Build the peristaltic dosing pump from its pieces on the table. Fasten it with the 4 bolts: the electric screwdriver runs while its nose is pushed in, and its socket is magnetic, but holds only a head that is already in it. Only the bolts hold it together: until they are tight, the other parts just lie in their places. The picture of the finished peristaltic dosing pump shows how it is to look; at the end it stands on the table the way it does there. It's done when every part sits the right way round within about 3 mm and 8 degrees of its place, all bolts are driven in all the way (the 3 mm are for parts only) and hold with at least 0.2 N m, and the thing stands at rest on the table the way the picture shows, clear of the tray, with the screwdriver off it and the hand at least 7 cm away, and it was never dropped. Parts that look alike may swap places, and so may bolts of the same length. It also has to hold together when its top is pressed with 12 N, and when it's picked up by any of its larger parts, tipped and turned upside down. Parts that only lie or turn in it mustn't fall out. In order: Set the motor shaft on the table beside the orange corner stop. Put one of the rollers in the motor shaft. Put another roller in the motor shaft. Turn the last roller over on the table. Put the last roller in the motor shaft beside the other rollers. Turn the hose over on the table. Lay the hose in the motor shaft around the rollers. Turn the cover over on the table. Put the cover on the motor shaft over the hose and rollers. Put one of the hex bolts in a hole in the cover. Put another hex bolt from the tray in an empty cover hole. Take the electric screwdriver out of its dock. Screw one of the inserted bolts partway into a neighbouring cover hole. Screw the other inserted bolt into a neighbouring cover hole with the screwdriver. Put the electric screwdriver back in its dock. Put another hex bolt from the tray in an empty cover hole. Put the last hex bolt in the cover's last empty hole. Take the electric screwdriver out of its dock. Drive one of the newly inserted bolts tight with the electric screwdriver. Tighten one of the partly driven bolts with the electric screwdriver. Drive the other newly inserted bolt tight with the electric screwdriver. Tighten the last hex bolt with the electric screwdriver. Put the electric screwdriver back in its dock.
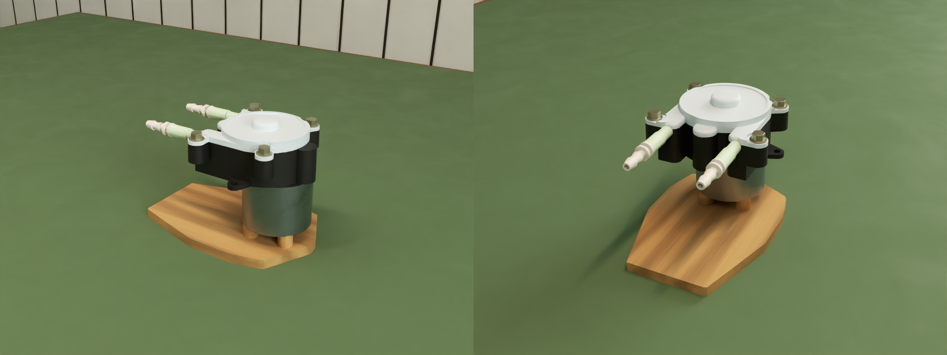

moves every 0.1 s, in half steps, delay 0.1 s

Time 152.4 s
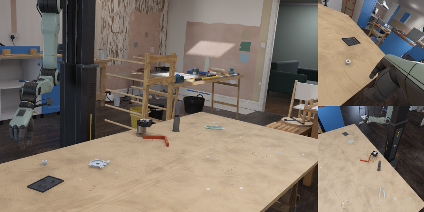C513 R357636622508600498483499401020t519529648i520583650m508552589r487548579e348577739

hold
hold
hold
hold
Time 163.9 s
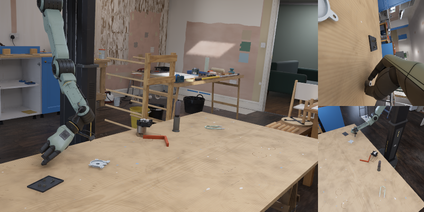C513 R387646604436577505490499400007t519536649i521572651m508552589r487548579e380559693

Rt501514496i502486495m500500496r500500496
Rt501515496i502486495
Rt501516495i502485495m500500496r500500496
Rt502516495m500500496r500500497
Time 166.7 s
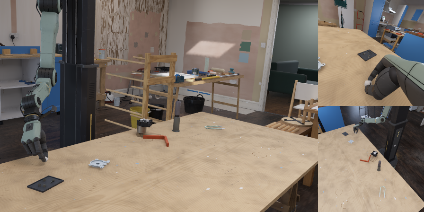C513 R383643604539592499497499400006t519538648i521571650m508554576r487552567e350574718

R494508500500496466500
R495510502500498466500
R496512500501498464500
R494512500500498466500
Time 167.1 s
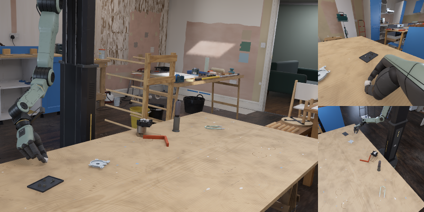C513 R382645604561579500500500400006t520538648i521571650m508554576r487552567e347573715

R494512498499498474500
R498514499499500485500
R500510500500500494500
R499504502501500498500
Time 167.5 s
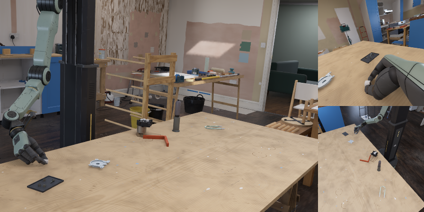C513 R382648604576565501501500400006t520538648i521571650m508554576r487552567e344571707

hold
hold
Rt501513496i502486495
Rt501506498i501494498
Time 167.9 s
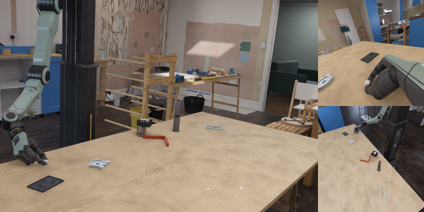C513 R382648604576565501501500400006t520538648i521571650m508554576r487552567e344571707

Rt499500500i500501500
Rt500499500
hold
Rt500499500i500501500
Rt500498500i500502500
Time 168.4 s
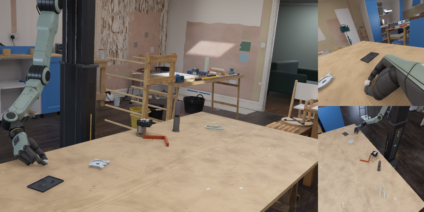C513 R382648604576565501501500400008t520536648i521573650m508554576r487552567e344571707

Rt500494500i499507499m500500502r500499502
Rt499490500i498510499r500498506
Rt499489500i499508500m500499508
Rt498491500m500499505r500499507
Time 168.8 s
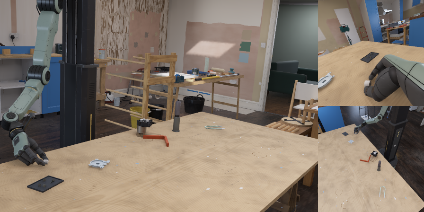C513 R382648604576565501501500400015t521532648i521579650m508554577r487551570e344571707

Rt498494500m500499509r500499506
Rm500500506r500499505
Rm500500506r500499503
Rt498499501r500499502
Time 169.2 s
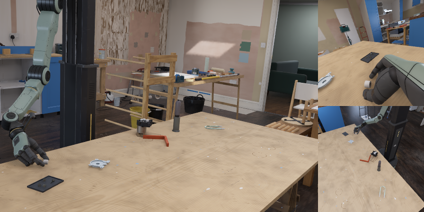C513 R382648604576565501501500400024t520524648i520583650m508552587r487549578e344571707

hold
Rt498500501
Rt498501500
Rt498501500
Rt498502500
hold
Rt498502500
Rt498503500
R503496499499500502500t498503499
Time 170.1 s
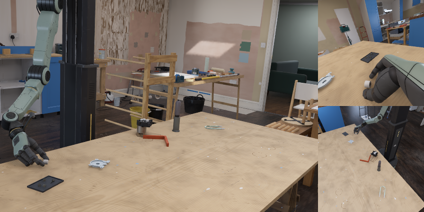C513 R382648605576565501501500400023t520525649i520583650m508552589r487548580e344571707

R504486500499500508500
R504482500498500516500
R506486502500500523500t501501500
R508490503500500530500t501501500
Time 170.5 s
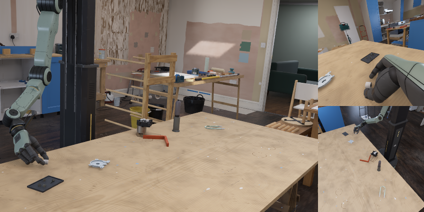C513 R382646604572570501501500400020t518528648i520583650m508552589r487548580e345572710

R508492501498500533500
R508492501499500536500
R511492500499500536500
R510492502499500536500
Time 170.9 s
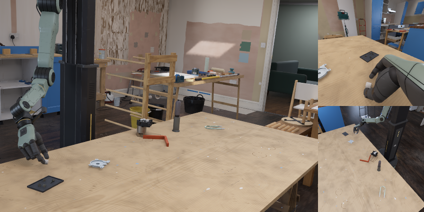C513 R383644605553585500501500400020t519529648i520583650m508552589r487548580e348574716

R510494502499500536500
R511494500499498536500
R511494500499498536500
R509496499499500536500
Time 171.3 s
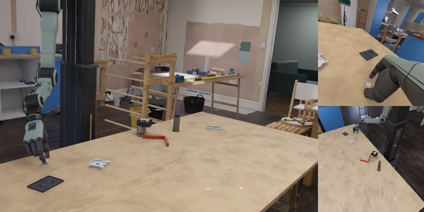C513 R385643605528596500501499400020t519529648i520583650m508552589r487548580e351574718

R510496502499500536500
R510496502499500536500
R510496502499500536500
R512498502499500536500
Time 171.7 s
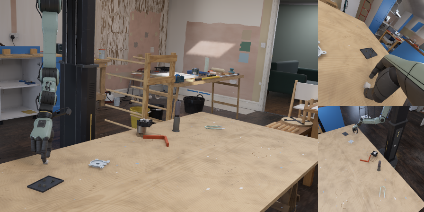C513 R386642605501600499501499400020t519529648i520583650m508552589r487548580e356573717

R513498500499498536500
R511498500499498536500
R508498501499500536500
R510500502501500537500
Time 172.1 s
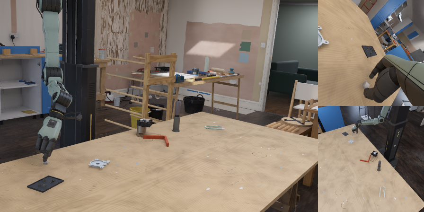C513 R387641605474596498502498400020t519529648i520583650m508552589r487548580e361572713

R511500500501500537500
R510500502500500534500
R509500503499500532500
R508500501499500525500
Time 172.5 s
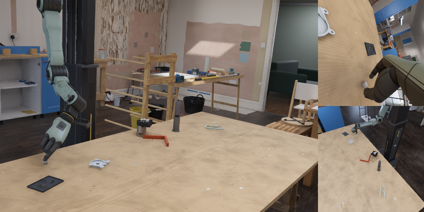C513 R388641605449586498502499400020t519529648i520583650m508552589r487548580e369568707

R504500500499500519500
R502500501500500513500
hold
hold
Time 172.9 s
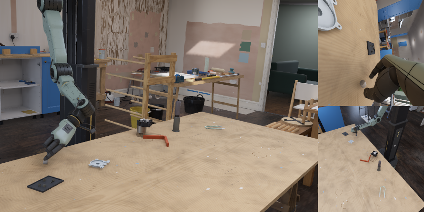C513 R389640605436577497502498400020t519529648i520583650m508552589r487548580e375565703

hold
hold
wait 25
R498502499
R494512500502496501500
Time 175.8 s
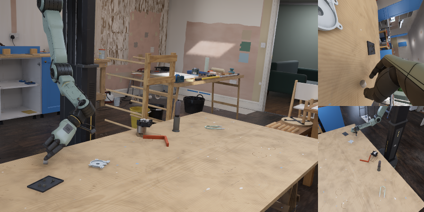C513 R389640605436577497502498400020t519529648i520583650m508552589r487548580e375565703

R489526502502492501500
R490530503
R495524502500496500500
R500514500
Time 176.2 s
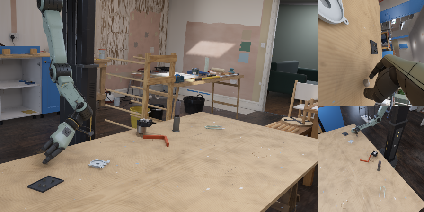C513 R388645606436576496506499400020t519529648i520583650m508552589r487548580e374565703

hold
R500500500
hold
Ri500498500
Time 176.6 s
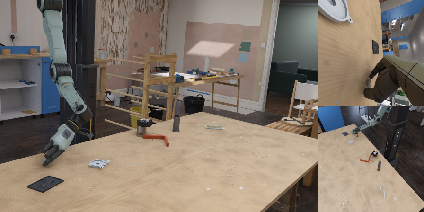C513 R388647605436576495507499400020t519529648i520583650m508552589r487548580e375565703

Rt500504500i500495500
Ri500495500
Rt500504500i500494500
Rt500504500i500494500
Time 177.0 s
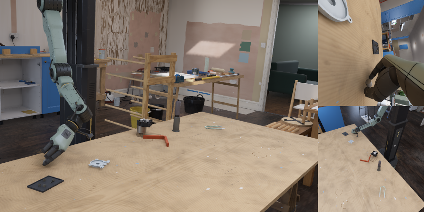C513 R387647606436576495507499400014t519532648i520579650m508552589r487548580e374565703

Ri500494500
Rt500504500i501494500
Rt500504500i501494500
Rt500501500i500499499
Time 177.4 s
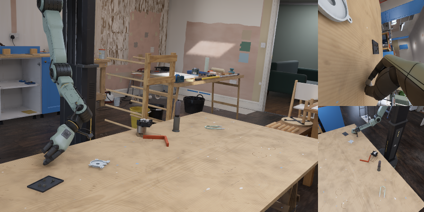C513 R387647606436576495507499400008t519536649i521573651m508552589r487548580e374565703

Rt501504499i501494498m500500499r500500499
Rt501510497i502489496m500500497r500500497
Rt502515496i503484495m500500496r500500496
Rm500500496
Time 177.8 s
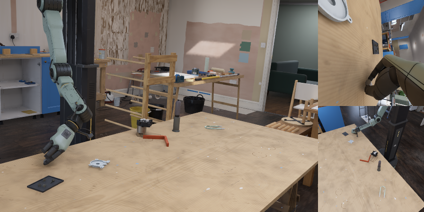C513 R387647606436576495507499400006t519537648i522571650m508552587r487548578e374565703

Rm500500496r500500496
R497496501501500496500t502515496m500500496
R496484500502500490500m500500496r500500497
R492478499501500481500m500500496r500501497
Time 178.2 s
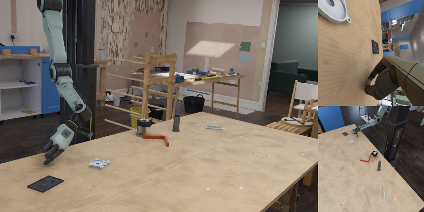C513 R387646606437578495507500400006t519537648i522570650m508552582r487548573e374566703

R492482499502502473500m500500496r500501497
R491488501501502468500m500500496r500501497
R492492499502500467500m500501497r500501497
R492494499502500465500m500501498
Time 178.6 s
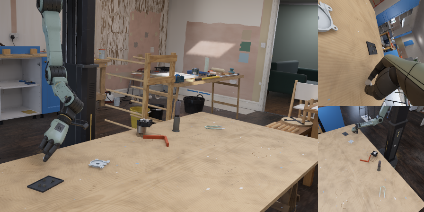C513 R386643606455589497506499400006t519537648i522570650m508553577r487549570e366570709

R492494497501502464500r500501498
R492498499500502466500m500501499r499502499
R491498501502502467500
R493498502502500465500
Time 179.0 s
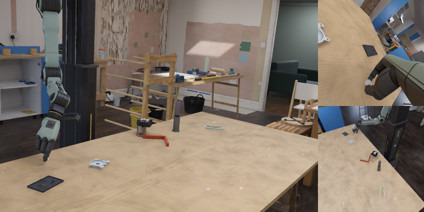C513 R385643606480598498505499400006t519537648i522570650m508554576r486551567e360572714

R494498498501500464500
R492500499502502467500t503515495
R491500501502502467500
R491502501501502464500t503515496
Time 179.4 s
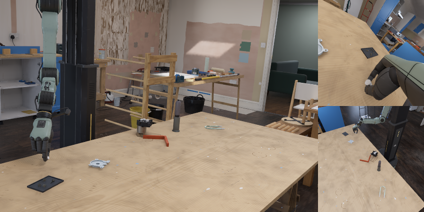C513 R385642605506600500504500400006t520537648i522570650m508554576r486552567e355574717

R491502501501502464500
R492500499502500467500
R492502499502500467500
R494504500501502464500
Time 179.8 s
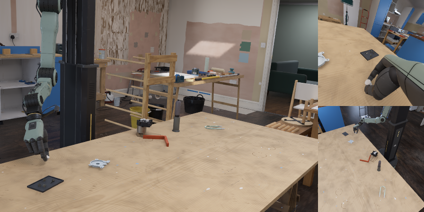C513 R384643606532595501504500400006t520537648i522570650m508554576r486552567e351574718

R494506500501502464500
R492508499500502466500
R492510499502502467500
R493512502502500465500
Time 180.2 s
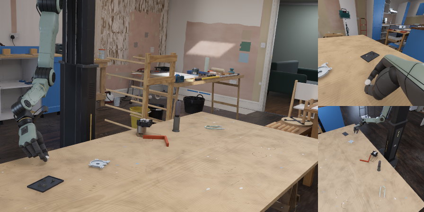C513 R383644605556583501502500400006t520537648i522570650m508554576r486552567e348574717

R496514500501500464500
R496514499500502470500
R496516499501502479500
R496514499500502487500
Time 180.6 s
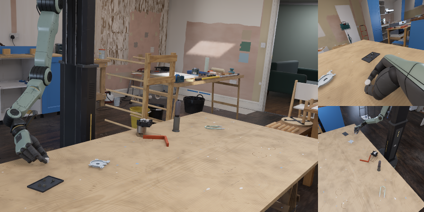C513 R383647605574567502502500400006t520537648i522570650m508554576r486552567e345572710

R498508499
hold
hold
hold
Rt501509498i501492498
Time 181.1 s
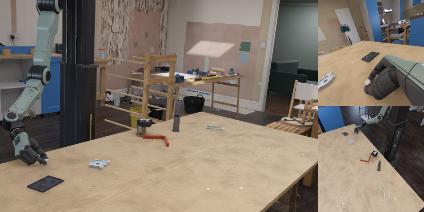C513 R383648605576564501501500400006t521537648i522570650m508554576r486552567e344571707

Rt500502500i500499500
Rt500499500i500501500
hold
Rt500498499i500500499
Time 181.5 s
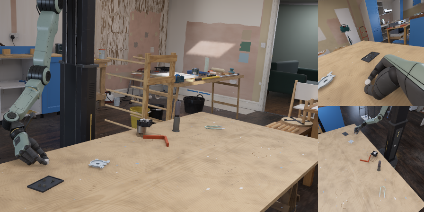C513 R383648605576564501501500400008t521537649i522573651m508554576r486552567e344571707

Rt500498500
Rt500495500i500503500
Rt499491501i498510500m500501504r500498505
Rt498490500i498510500m500498508r501497508
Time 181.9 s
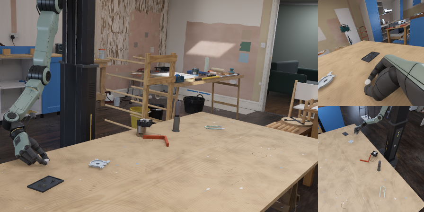C513 R383648605576565501501500400010t521534648i522573650m508554576r486552567e344571707

Rt498491500m500496508r501497508
Rm500498507r500499506
Rt498496500m500502504r500500504
Rt499502500m499501505r500500504
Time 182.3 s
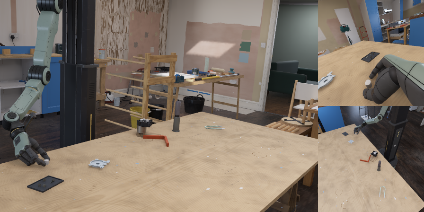C513 R383648605576564501501500400023t520526648i520583650m508551584r487548576e344571707

Rt499507500i500494499r500500502
Rt500515498i502486497m500499499r500500498
Rt501524495i503478494m500500496r500500496
Rt499499501i499505501m500500501r500500501
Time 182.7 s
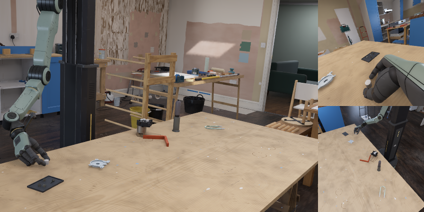C513 R383648605576565501501501400015t521531648i521578649m508552588r486549579e344571707

R500500500t499491502
Rt499489502i498513503m500500503
Rt498491501i499505501m500500501
R502496501499500502500
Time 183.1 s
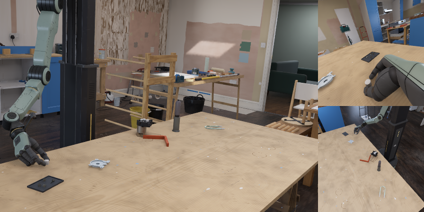C513 R383648605576565501501500400017t521531649i520582650m508552589r486548580e344571707

R502488501500500506500t498496500
R502482501499500515500t499500500
R502482501500500523500t500503500i500499500
R503486503500498530500
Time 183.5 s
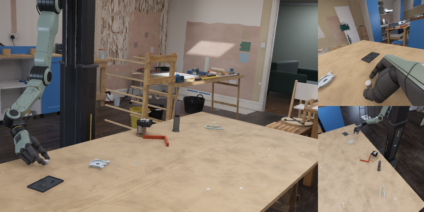C513 R383646605573569501501500400023t519526649i520583650m508552589r486549580e345572711

R502488501498498533500
R502490501500500534500
R504488501499500536500
R504490501499500536500
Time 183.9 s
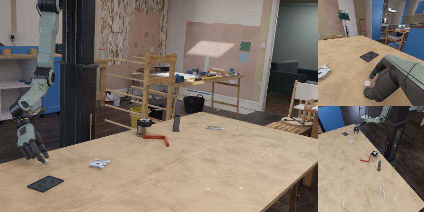C513 R382644606554584501502500400019t519529649i520583651m508552589r486549580e348574717

R504492501499500536500
R506492502499500536500
R506492502499500536500
R506494502500500534500
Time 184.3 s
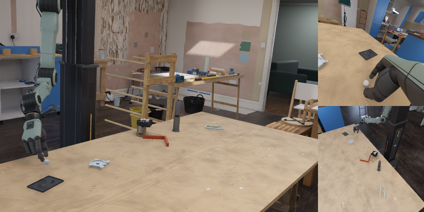C513 R383642606529596500501500400019t519529649i520583651m508552589r486549580e351574720

R504494501499500532500
R502494501499498525500
R502496501501498520500
R502498501500500513500
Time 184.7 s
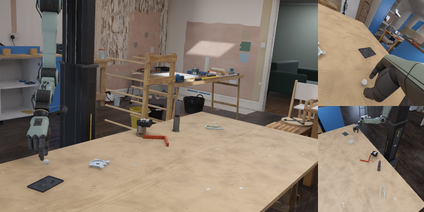C513 R383641606506600499501499400019t519529649i520583651m508552589r486549580e353574719

R500500500500500506500
hold
hold
R500500500
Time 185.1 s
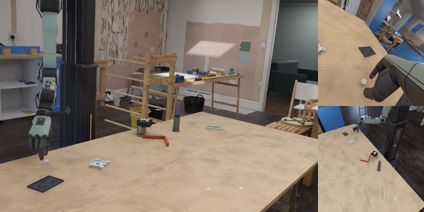C513 R382640606500600500502500400019t519529649i520583651m508552589r486549580e354574718

hold
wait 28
R504504500500504500500
R514514497500514500500
R519522494498518499500
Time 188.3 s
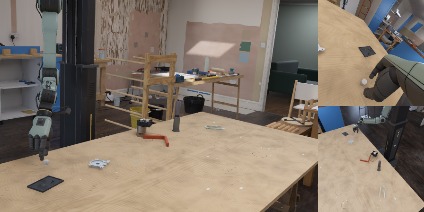C513 R383641606500600500499500400019t519529649i520583651m508552589r486549580e355574718

R515526495498514499500
R507520498
R504508500500502500500
hold
